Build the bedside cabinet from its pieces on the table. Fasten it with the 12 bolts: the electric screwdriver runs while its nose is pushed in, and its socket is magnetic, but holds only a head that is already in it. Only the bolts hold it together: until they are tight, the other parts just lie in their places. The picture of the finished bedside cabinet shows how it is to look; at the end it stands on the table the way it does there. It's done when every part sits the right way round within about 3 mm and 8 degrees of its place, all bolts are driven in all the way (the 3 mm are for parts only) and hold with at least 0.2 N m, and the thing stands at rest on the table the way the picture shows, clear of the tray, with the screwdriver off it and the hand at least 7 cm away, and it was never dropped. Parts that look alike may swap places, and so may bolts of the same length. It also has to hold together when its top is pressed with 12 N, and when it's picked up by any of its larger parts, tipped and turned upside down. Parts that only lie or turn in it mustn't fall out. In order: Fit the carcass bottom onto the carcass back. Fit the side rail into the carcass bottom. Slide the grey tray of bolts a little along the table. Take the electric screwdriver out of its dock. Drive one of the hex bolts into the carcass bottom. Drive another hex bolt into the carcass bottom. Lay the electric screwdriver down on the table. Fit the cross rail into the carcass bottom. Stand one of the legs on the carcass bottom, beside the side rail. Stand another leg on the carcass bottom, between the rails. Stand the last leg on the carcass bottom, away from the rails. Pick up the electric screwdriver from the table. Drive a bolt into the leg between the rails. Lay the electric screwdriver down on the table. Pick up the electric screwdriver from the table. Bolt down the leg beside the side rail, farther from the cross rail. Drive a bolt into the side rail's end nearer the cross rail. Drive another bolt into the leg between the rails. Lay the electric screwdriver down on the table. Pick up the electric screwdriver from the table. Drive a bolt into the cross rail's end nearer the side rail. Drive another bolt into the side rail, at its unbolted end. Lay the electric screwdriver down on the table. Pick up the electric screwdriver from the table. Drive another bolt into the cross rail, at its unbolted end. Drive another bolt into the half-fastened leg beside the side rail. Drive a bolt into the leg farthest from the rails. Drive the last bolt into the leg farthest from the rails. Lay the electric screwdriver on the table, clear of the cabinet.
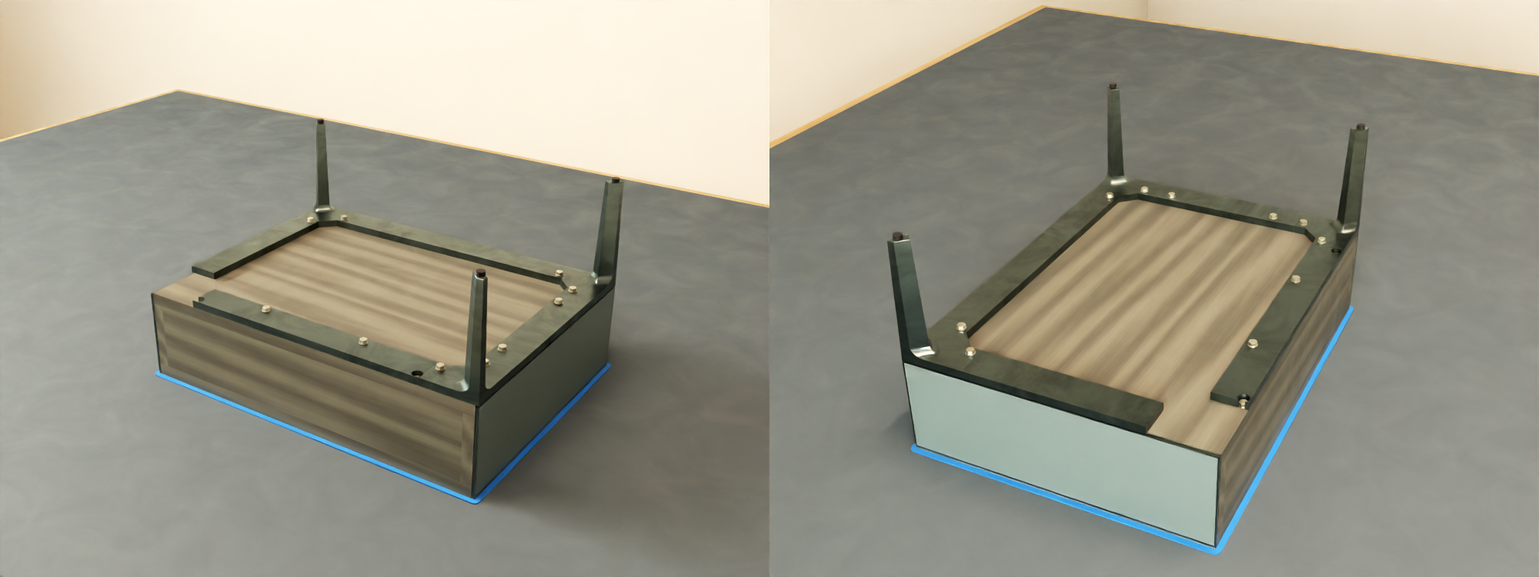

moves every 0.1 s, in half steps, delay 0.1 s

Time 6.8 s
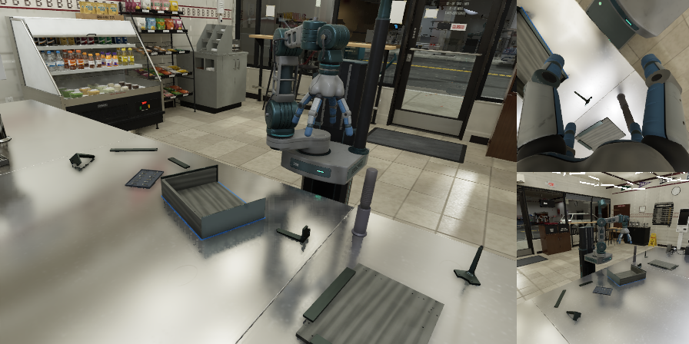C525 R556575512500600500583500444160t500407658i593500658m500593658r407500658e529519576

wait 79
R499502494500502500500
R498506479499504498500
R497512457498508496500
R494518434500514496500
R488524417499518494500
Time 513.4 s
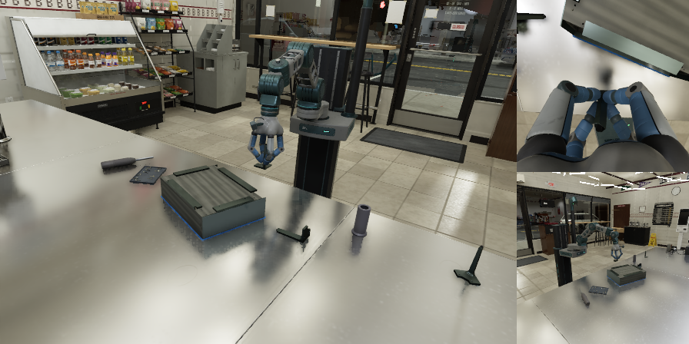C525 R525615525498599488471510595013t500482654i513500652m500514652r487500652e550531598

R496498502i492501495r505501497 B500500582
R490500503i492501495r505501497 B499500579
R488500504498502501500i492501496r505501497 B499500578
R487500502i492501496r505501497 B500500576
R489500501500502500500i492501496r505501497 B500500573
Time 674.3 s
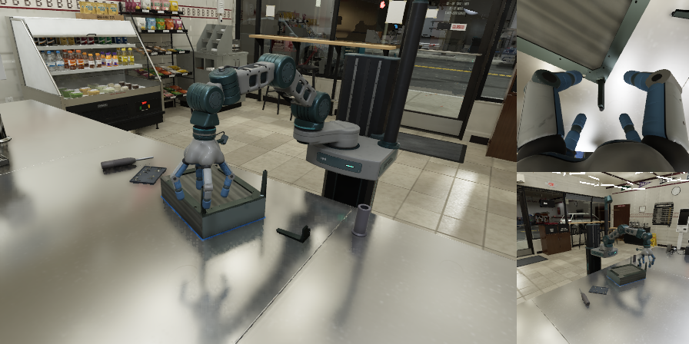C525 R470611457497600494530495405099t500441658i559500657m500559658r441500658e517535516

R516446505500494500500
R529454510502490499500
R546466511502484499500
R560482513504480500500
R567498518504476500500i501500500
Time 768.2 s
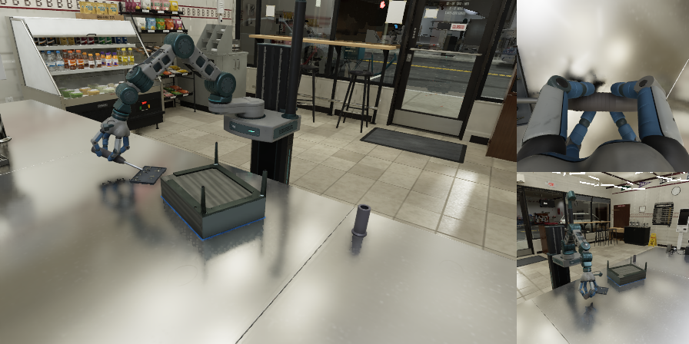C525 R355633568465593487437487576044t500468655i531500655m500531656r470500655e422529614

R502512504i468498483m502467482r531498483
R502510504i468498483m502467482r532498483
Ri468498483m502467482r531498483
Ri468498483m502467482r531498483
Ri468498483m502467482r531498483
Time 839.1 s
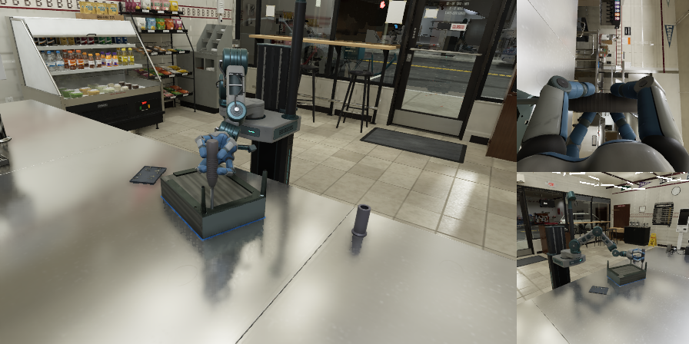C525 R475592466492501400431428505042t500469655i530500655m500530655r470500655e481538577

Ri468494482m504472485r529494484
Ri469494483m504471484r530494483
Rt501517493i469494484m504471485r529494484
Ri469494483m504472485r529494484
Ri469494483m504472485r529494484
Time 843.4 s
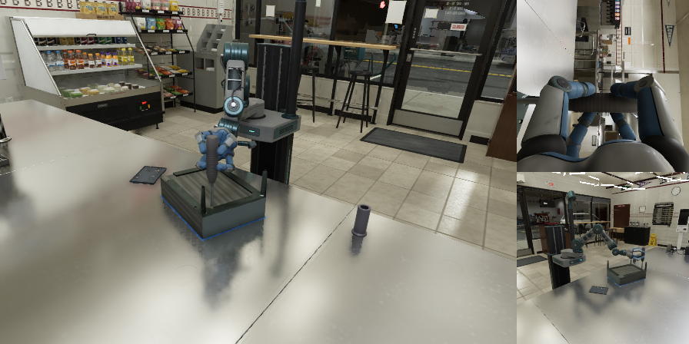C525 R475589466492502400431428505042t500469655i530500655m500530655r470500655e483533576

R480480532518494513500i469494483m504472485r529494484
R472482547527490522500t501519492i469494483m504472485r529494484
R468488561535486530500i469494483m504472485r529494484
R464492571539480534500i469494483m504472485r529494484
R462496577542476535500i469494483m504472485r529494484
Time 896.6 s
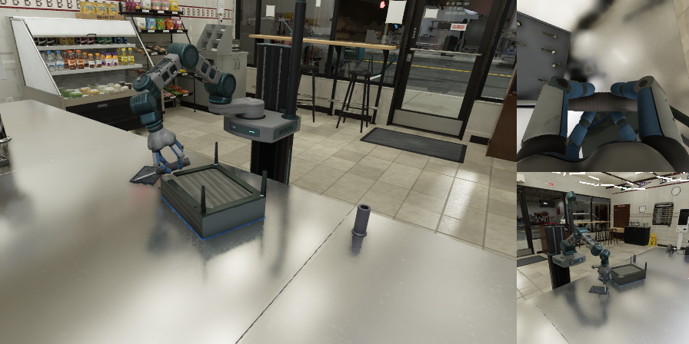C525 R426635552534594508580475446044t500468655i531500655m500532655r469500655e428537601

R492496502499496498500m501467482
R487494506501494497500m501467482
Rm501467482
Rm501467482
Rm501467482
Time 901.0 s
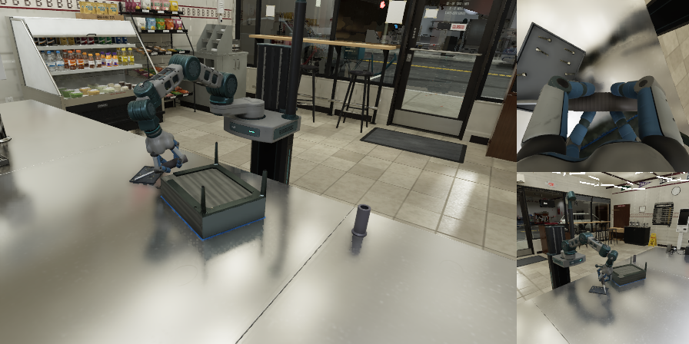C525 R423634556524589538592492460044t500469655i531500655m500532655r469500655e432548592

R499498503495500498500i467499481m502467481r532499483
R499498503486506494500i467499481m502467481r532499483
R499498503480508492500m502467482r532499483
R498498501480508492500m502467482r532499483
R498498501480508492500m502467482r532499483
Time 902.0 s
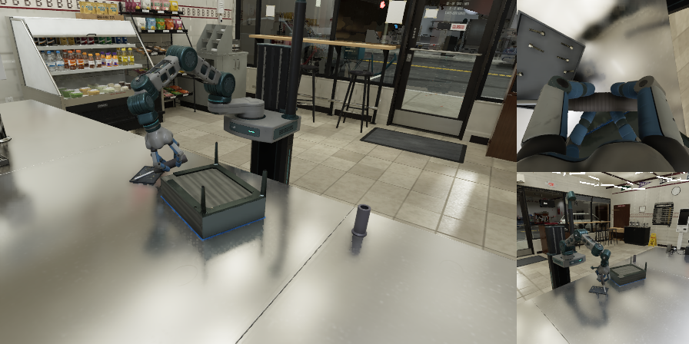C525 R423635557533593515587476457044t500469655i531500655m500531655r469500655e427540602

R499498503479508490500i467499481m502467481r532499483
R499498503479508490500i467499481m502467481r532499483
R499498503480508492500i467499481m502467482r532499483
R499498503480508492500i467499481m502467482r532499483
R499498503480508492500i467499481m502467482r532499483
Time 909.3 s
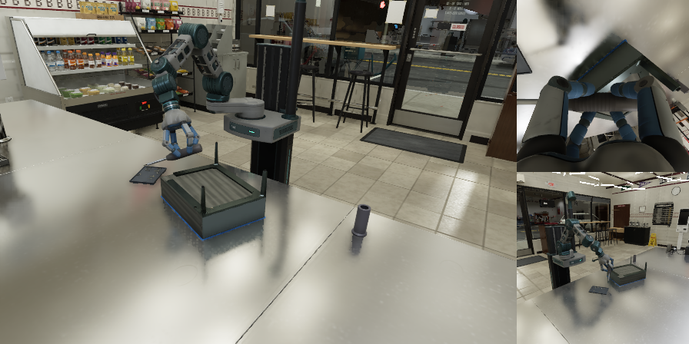C525 R443613538533583454553444436043t500469655i531500655m500531655r469500655e439517622

R559448435480540483500i467498481m504468483r530498485
R561452438479540481500t500519492i467498481m504468483r530498485
R565450438476540478500i467498481m504468483r530498485
R567450438475540477500i467498481m504469483r530497485
R567452438476540474500i467498481m504469483r530497485
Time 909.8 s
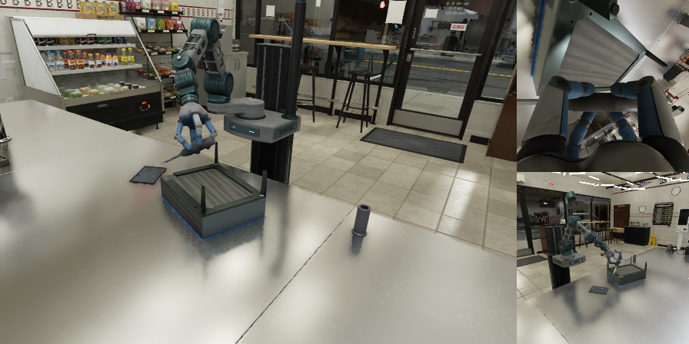C525 R459600519524566429516425436043t500469655i531500655m500531655r469500655e452513621

R569456441474540470500i467498481m504469483r530497485
R571460445471538468500i467498481m504469483r530497485
R576464451470536466500i467498481m504469483r530497485
R580470458470534466500i467498481m504469483r530497485
R581476466469532464500i467498481m504469483r530497485
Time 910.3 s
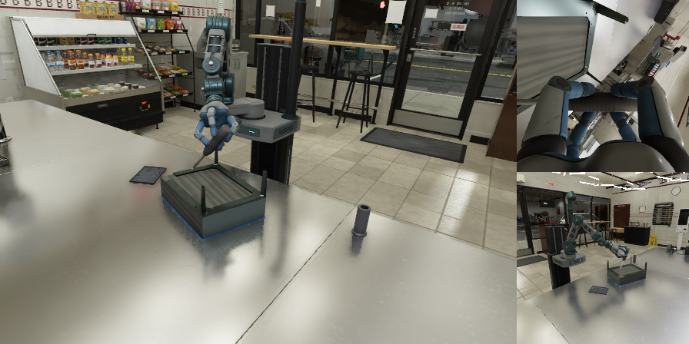C525 R475589505512543411477414455043t500469655i531500655m500531655r469500655e464511615

R580478472466530463500i467498481m504469483r530497485e609516437
R576482478467526465500i467497481m504469483r529497485
R571488485469522469500i467497481m504469483r529497485
R567496487471518472500i467497481m504469483r529497485
R558498491475514477500i467497481m504469483r529497485e625576436
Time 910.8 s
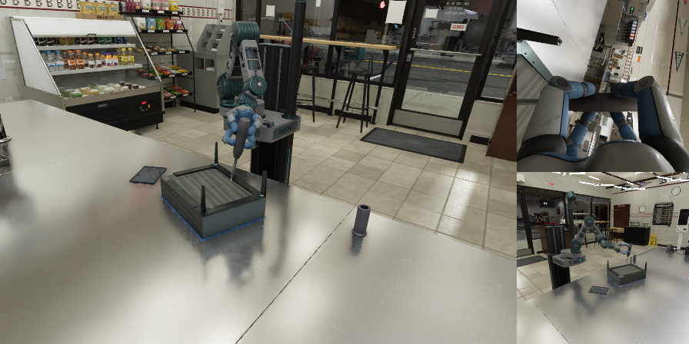C525 R495584497498514401441420490043t500469655i531500655m500531655r469500655e493517598

R544500494479512484500i467497481m504469483r529497485
R521504498486510489500i467497481m504469483r529497485
R513508498493504495500i467497481m504469483r529497485
R504502498i467497481m504469483r529497485
R498500501498502501500i467497481m504469484r529497485
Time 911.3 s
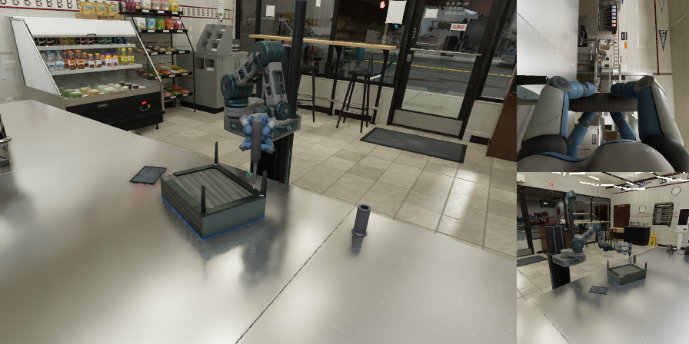C525 R505584496492500400430429506043t500469655i531500655m500531655r469500655e513531588

Ri467497481m504469484r529497485
Ri467497481m504469484r529497485
R498498501i467497481m504469483r529497485
Ri467497481m504469484r529497485
Ri467497481m504469484r529497485
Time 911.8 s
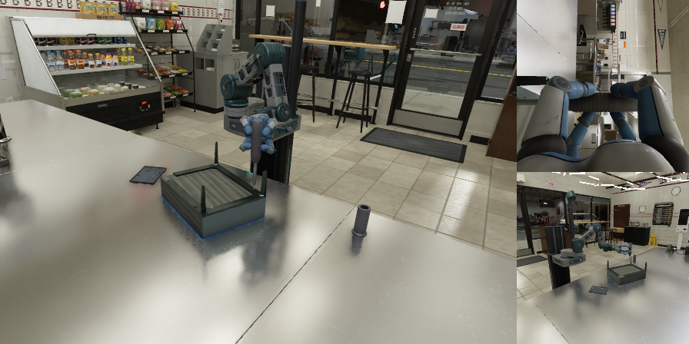C525 R505584496491499400430429507043t500469655i531500655m500531655r469500655e513532588

Ri467497481m504469484r529497485
Ri467497481m504469484r529497485
Ri467497481m504469484r529497485
Ri467497481m504469484r529497485
Ri467497481m504469484r529497485
Ri467497481m504469484r529497485
R499500503i467497481m504469484r529497485
R499504503i467497481m504469484r529497485
R499508503i467497481m504469484r529497485e496510504
R499508503i467497481m504470484r529497485
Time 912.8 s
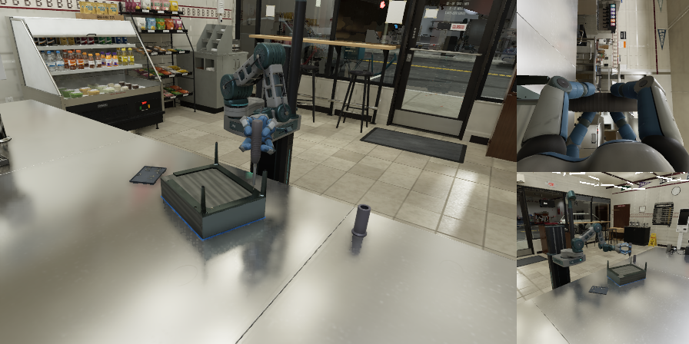C525 R505585496491499400430429507043t500469655i531500655m500531655r469500655e514532588

R499506503i467497481m504470484r529497485
R500504500i467497481m504470484r529497485e493506504
R500506500i467497481m504470484r529497485
R497506504i467497481m504470484r529497485
R501508502i467497481m504470484r529497485e494508505
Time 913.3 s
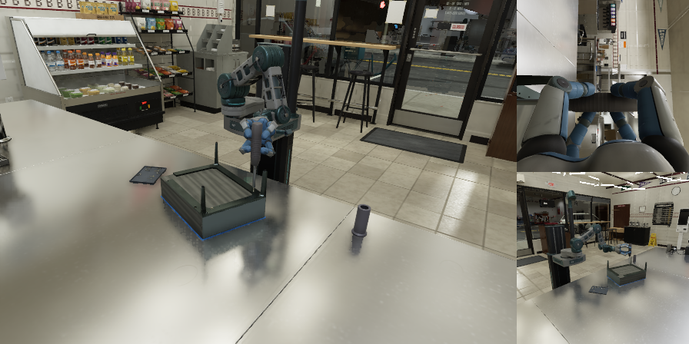C525 R504587496491499400430429508043t500469655i530500655m500531655r469500655e512535588

R500500500i467497481m504470484r529497485e500500500
Ri467497481m504470484r529497485
Ri467497481m504470484r529497485
Ri467497481m504470484r529497485
Ri467497481m504470484r529497485
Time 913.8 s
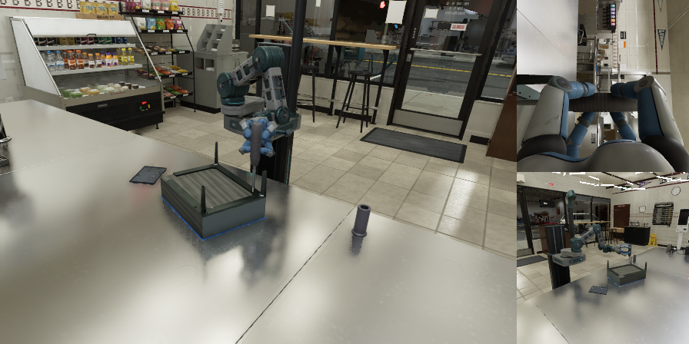C525 R505587496491499400431428507042t500469655i531500655m500531655r469500655e512535588

Ri467497481m504470484r529497485
Ri467497481m504470484r529497485
R501500502i467497481m504470484r529497485
R503502501i467497481m504470484r529497485
R504504503i467497481m504470484r529497485
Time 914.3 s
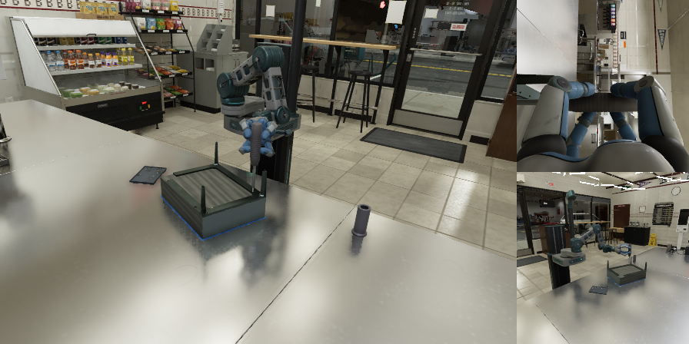C525 R505587496491499400431428507042t500469655i531500655m500531655r469500655e512535588

Ri467497481m504470484r529497485
R501504502i467497481m504470484r529497485
R498504501i467497481m504470484r529497485
Ri467497481m504470484r529497485
R499506498i467497481m504470484r529497485
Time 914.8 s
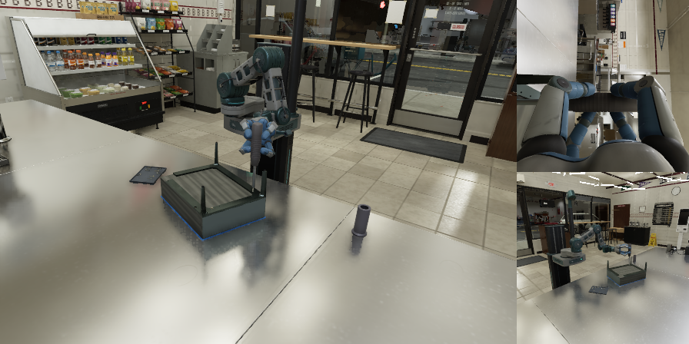C525 R505587497491498400431428508042t500469655i530500655m500531655r469500655e513536588

R501506497i467497481m504470484r529497485
R503504496i467497481m504470484r529497485
Ri467497481m504470484r529497485
R503504501i467497481m504470484r529497485
R504500503i467497481m504470484r529497485
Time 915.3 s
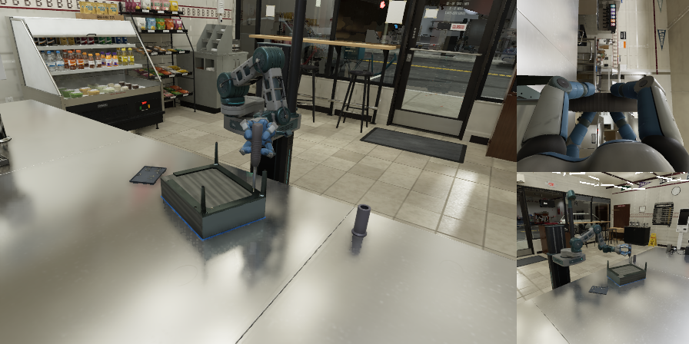C525 R505589496491499400430429507042t500469655i530500655m500531655r469500655e513536588

R503500505i467497481m504470484r529497485
R500504504i467497481m504470484r529497485
R496506504i467497481m504470484r529497485
R495508503i467497481m504470484r529497485
R495506498i467497480m504470484r529497485
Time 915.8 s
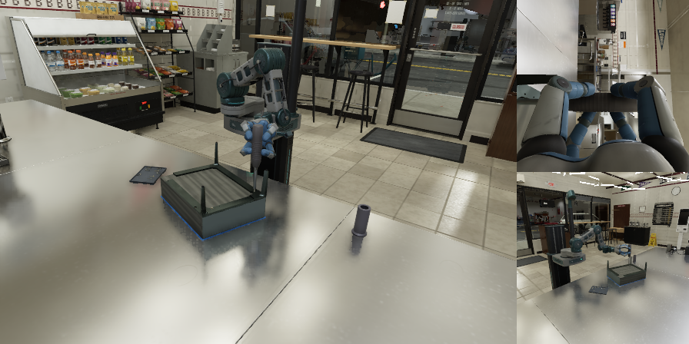C525 R505589497491498400430429508042t500469655i530500655m500531655r469500655e513537588

Ri466497480m504470484r529497485
R497506499i467497481m504470484r529497485
R499506498i467497481m504470484r529497485
Ri467497481m504470484r529497485
Ri467497481m504470484r529497485
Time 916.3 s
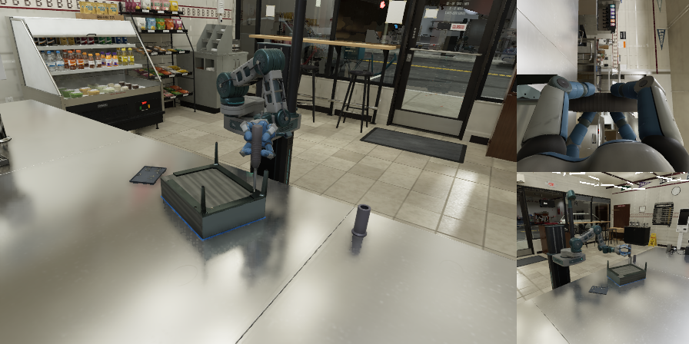C525 R505589497491498400430429508042t500469655i530500655m500531655r469500655e513537588

Ri467497481m504470484r529497485
Ri467497481m504470484r529497485
Ri467497481m504470484r529497485
R498504501i467497481m504470484r529497485
R498506501i468497481m504470484r529497485
R500508500i467497481m504470484r529497485
Ri467497481m504470484r529497485
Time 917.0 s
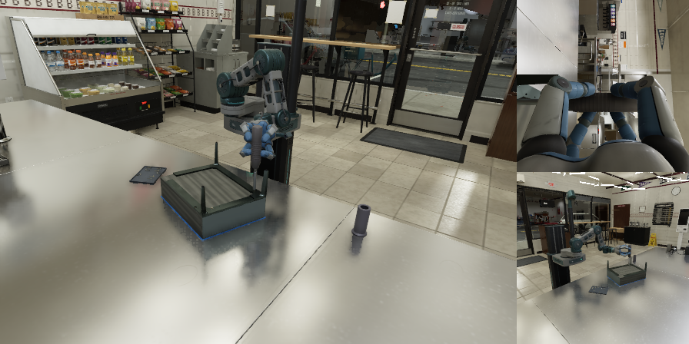C525 R505590497491498400430429508042t500469655i530500655m500531655r470500655e513538588

Ri467497481m504470484r529497485
R498506501i468497481m504470484r529497485
R498508501t501519491i468497481m504470484r529497485
Ri468497481m504470484r529497485
Ri468497482m504470485r529497486
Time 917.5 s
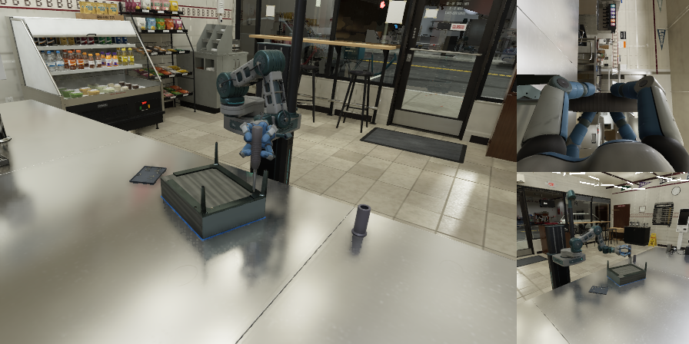C525 R505590497491498400430429508042t500469655i530500654m500531655r469500655e514538588

R500508500t501518492i468497482m504470484r529497485
Ri468497482m504470484r529497485
Ri468497482m504470484r529497485
Rt501519492i468497482m504470485r529497485
R498508501i468497482m504470485r529497485
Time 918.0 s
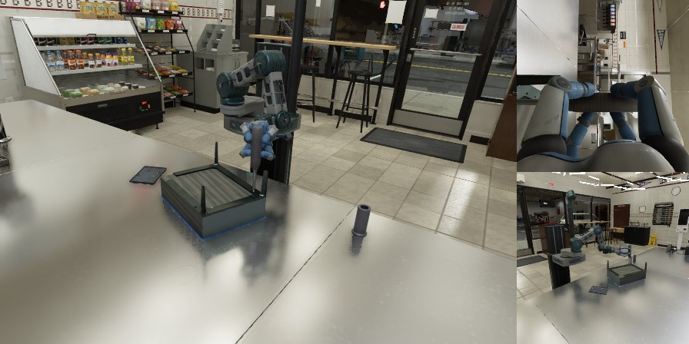C525 R505590497491498400431428508042t500469655i530500654m500531655r469500655e514539587

Rt501517492i468497481m504470484r529497485
R500508500t501518492i468497482m504470484r529497485
Rt501519492i468497482m504470485r529496485
Ri468497482m504470485r529496485
R500508500i468497482m504470485r529496485
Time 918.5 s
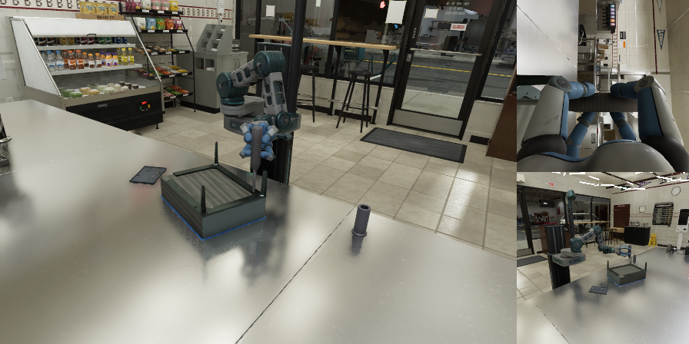C525 R505591497491498400431428508042t500469655i530500654m500531655r469500655e514539587

Ri468497482m504470485r529496485
Ri468497482m504470485r529496485
R498508501i468497482m504470485r529496485
Ri468497482m504470485r529496485
R500508500i468497482m504470485r529496485
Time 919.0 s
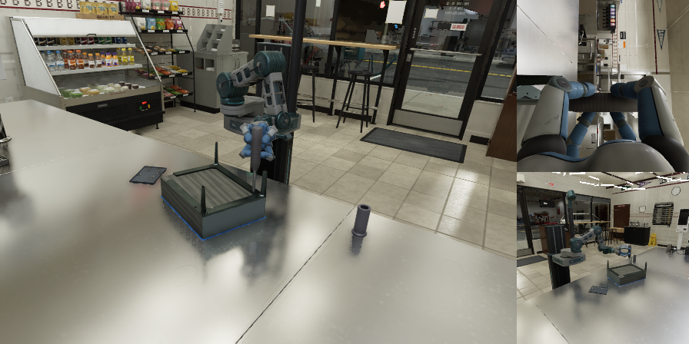C525 R505591497491498400430429508042t500469655i530500654m500531655r469500655e514539587

R500508500i468497482m504470485r529496485
Ri468497482m504470485r529496485
Ri468497482m504470485r529496485
R500510500i468497482m505470485r529496485
Ri468497482m505470485r529496485
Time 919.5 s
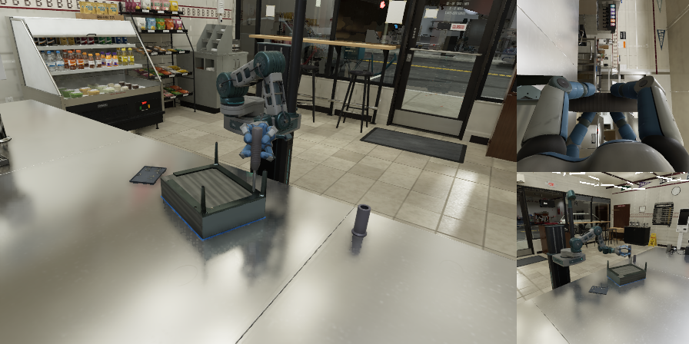C525 R505591497491498400431429508042t500469655i530500654m500531655r469500655e514539587

R498508501i468497482m505470484r529496485
Ri468497482m505470484r529496485
Rt501518492i468497482m505470484r529496485
R500508500i468497482m505470485r529496485
R500510500i468497482m505470485r529496485
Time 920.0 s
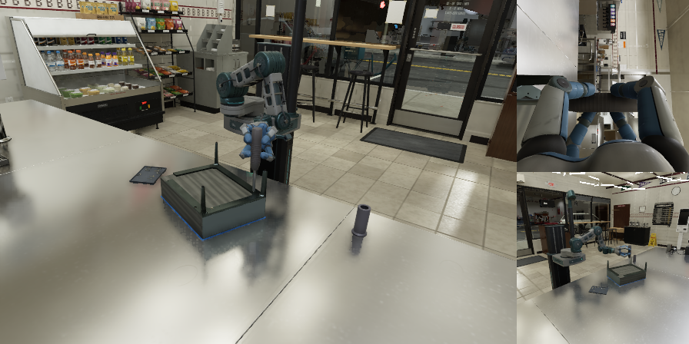C525 R505591497491498400430429508042t500469655i530500654m500531655r469500655e514540587

Ri468497482m505470484r529496485
Ri468497482m505470484r529496485
Rt501519492i468497482m505470485r529496485
Ri468497482m505470485r529496485
Ri468497482m505470485r529496485
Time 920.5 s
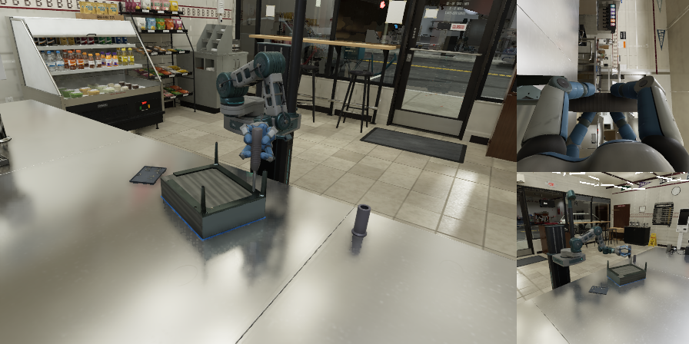C525 R505591497491498400431429508042t500470655i530500654m500531655r469500655e514540587

Ri468497482m505470484r529496485
Ri468497483m505470485r529496485
R498510501i468497483m505470485r529496485
Ri468497483m505470485r529496485
Rt501518492i468497482m505470485r529496485
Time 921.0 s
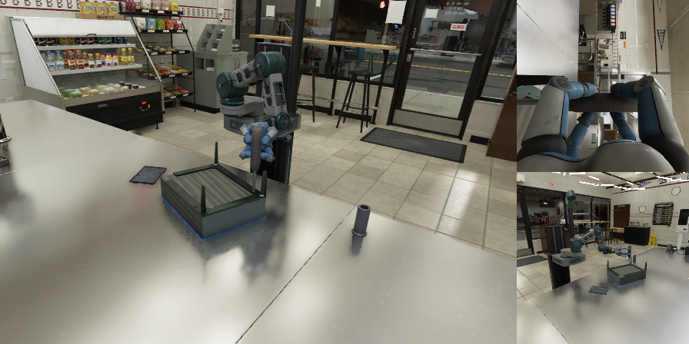C525 R505592497491498400430429508042t500470655i530500654m500531655r469500655e514540587

Ri468497482m505470485r529496485
Ri468497483m505470485r529496485
R500508500i468497483m505470485r529496485
Ri468497483m505470485r529496485
Rt501519492i468497483m505470485r529496485
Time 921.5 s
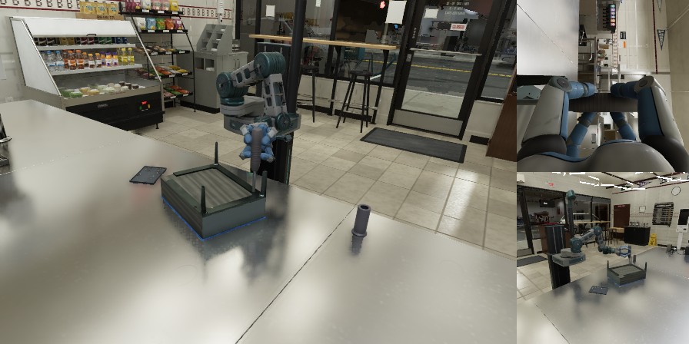C525 R505592496491498400430429508042t500469655i530500655m500531655r469500655e514540587

Ri468497483m505470485r529496485
R499510503i468497483m505470485r529496485
Rt501518492i468497483m505470485r529496485
R500508500i468497482m505470485r529496485
Ri468497482m505470485r529496485
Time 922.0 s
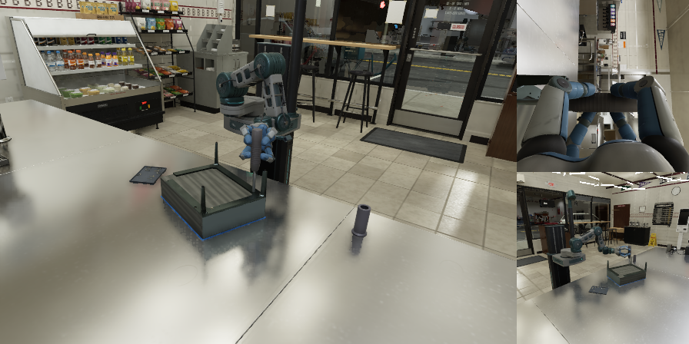C525 R505592497491498400431429508042t500470655i530500654m500531655r469500655e514541587

Rt501519492i468497483m505470485r529496485
Ri468497483m505470485r529496485
Ri469497483m505469484r530497484
Rt501518492i468497482m505470483r529496484
Ri468497483m505470484r529496484e423516574
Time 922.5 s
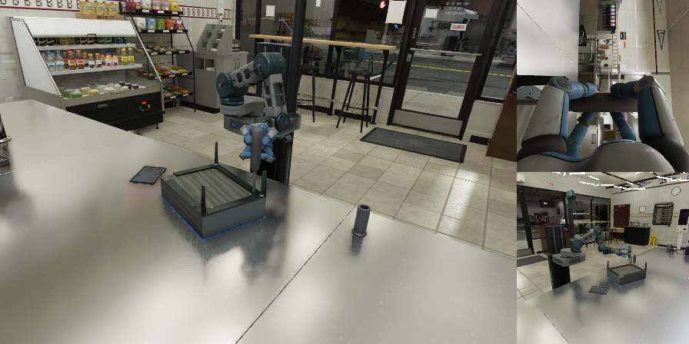C525 R505592497491498400431428508042t500470655i530500654m500531655r469500656e514541587

Ri468497483m505470484r529496484
Rt501517493i466497480m505470484r529496485
Rt500519491i469500484m500469483r531500483
hold
Ri470500484r532500482
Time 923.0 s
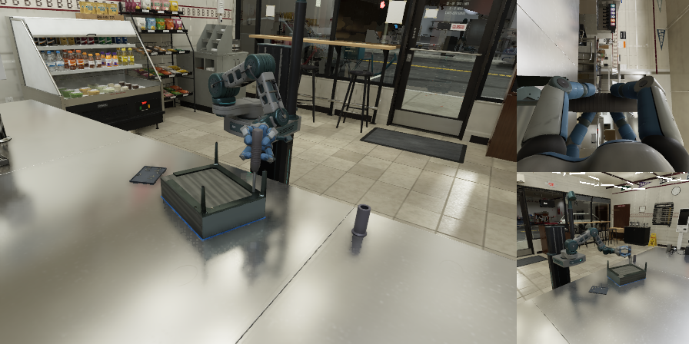C525 R505592496491498400431428508042t500470654i530500654m500531655r469500656e504543596

hold
hold
hold
hold
hold
hold
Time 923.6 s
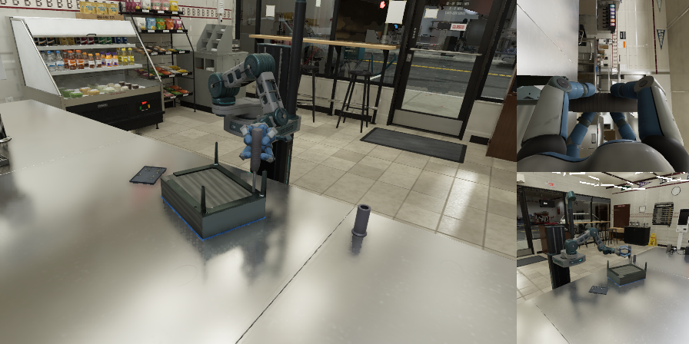C525 R505592497491497400430429508042t500470655i530500654m500531655r469500655e504543596

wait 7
Rr532500482
hold
Rm499469483
hold
hold
hold
hold
hold
hold
R498506501
R498502501m499469484
R500500500m499469484
R501496502m499469484
R499492503i470500485m499469484
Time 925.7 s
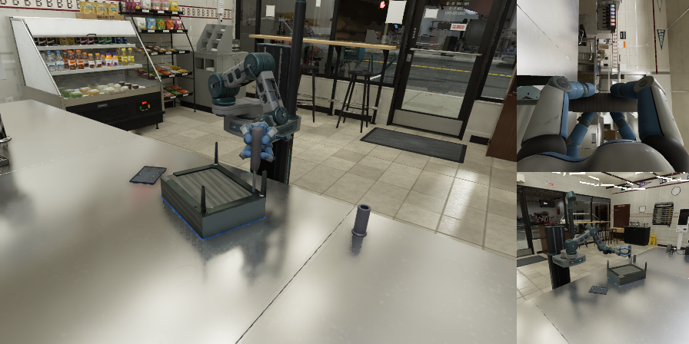C525 R505591496491498400430429508042t500470655i530500654m500531655r469500655e504542597

R499484503m499469484
R499476503m499469483r533500481
R494476505505498502500m499469483
R485478510509494504500i470500484m499469483
R470478517516490510500m499469483
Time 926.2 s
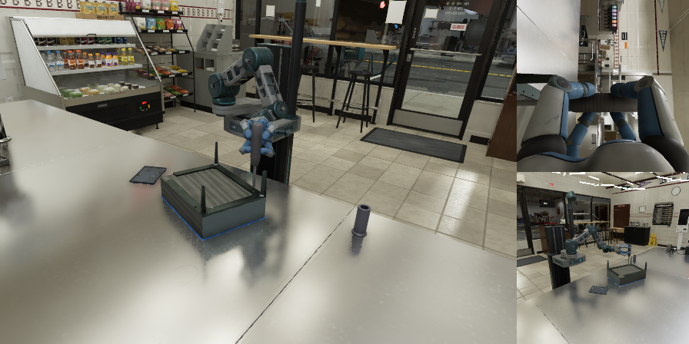C525 R504587498493502400431427504042t500470655i530500655m500531655r470500655e500534599

R458478528523484515500m499469483
R446484536529480519500m499469484
R435490541533476522500m499469484
R434496546537470524500m499469484
R434500551537464524500m499469484
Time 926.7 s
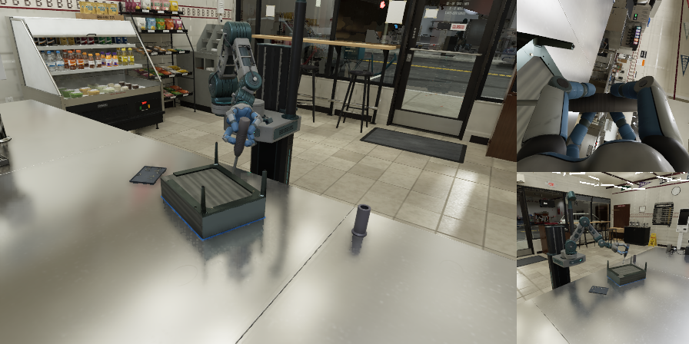C525 R491585506506525403445420476042t500470655i530500655m500531655r470500655e481516610

R436506552537460524500m499469484
R437512549536456522500m499469484
R435518545535456521500m499469484
R431524545532456520500m499469484
R430532544531454518500m499469484
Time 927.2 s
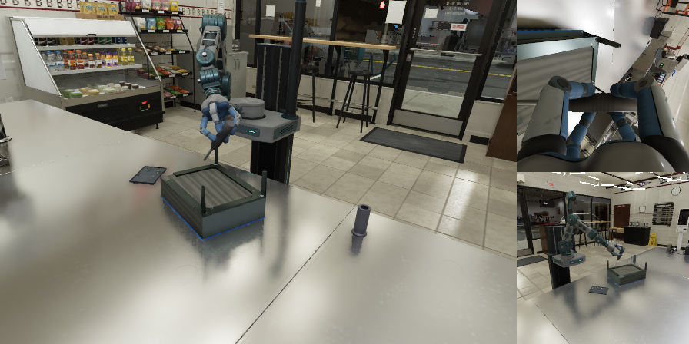C525 R475590520528558423477426436041t500470655i530500655m500530655r470500655e457510627

R430540544530454516500m499470484
R431548545528454515500m499470484
R434556546526454512500m499470484r532499482
R433564545525456510500m499470484r532499482
R434570542524456508500m499470484r532499482
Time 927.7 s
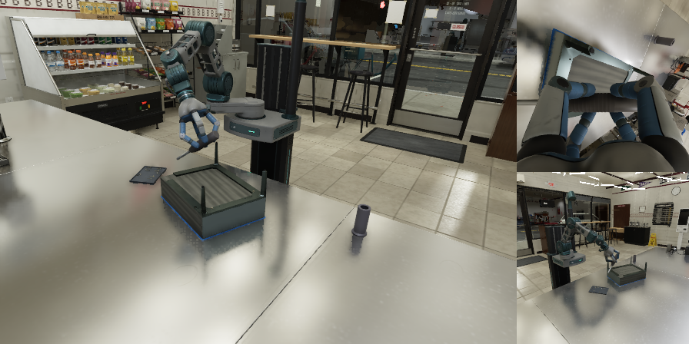C525 R456605534546580460521447418041t500470655i530500655m500530655r470500655e439519618

R438572537523458506500m499470484r532499482
R444572535521462505500m499470484r532499482
R453568530517468503500m499470484r532499482
R462556523514474502500i470499485m499470484r532499482
R470542517510482502500i470499485m499470484r532499482
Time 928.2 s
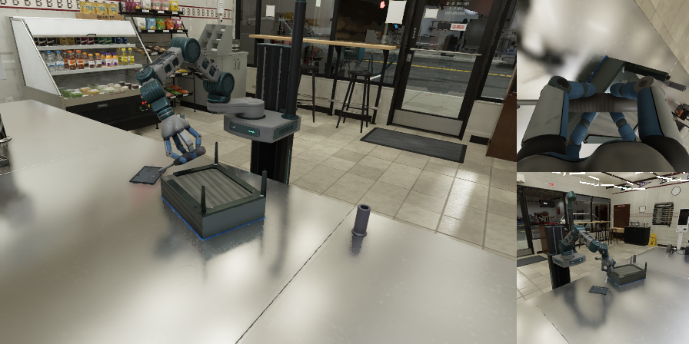C525 R442622544551585490549462422041t500470655i530500655m500530655r470500655e428535606

R485526510505490502500i470499485m499470484r532499482
R496514506i470499485m499470484r532499482
Ri470499484m499470484r532499482
Ri470499484m499470484r532499482
Ri470499484m498470484r532499482
